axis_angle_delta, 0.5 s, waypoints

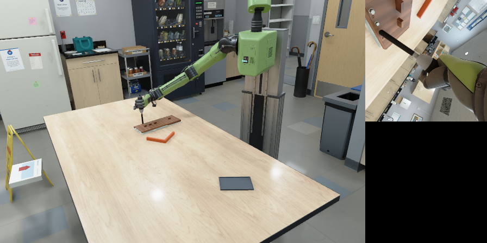R 498 -642 161, 79 -61 -4, 61 79 -2, 0, tips 35 64 103, 20 38 67, 5 37 66, -10 35 60. Base. Camera 1611 734 778, -70 -59 -40, -63 77 -4

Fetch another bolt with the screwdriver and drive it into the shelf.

position: 0.0 -0.1 -0.4; rotation: -0.84 -0.49 0.23 0.4; thumb: 0.0 0.1 -0.1; index: 0.0 0.6 -0.9; middle: 0.0 1.0 -0.7; ring: -0.1 0.9 -0.7
base: 0.0 0.0 0.0
